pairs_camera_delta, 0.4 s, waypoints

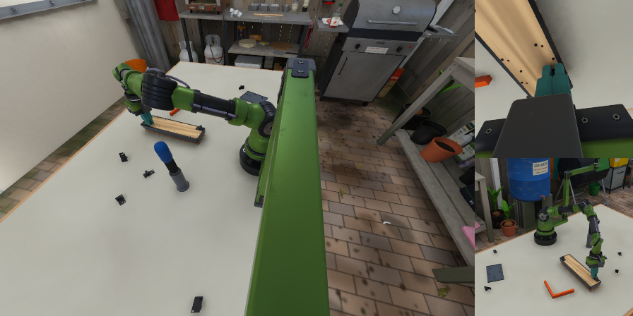R -413 -170 740, -7 58 81, -53 67 -52, 5. Camera 540, 0 -62 -78

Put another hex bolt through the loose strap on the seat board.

position x=+0 y=+0 z=-2 rotation rx=-0.1 ry=+0.2 rz=+0.0 grip=-5
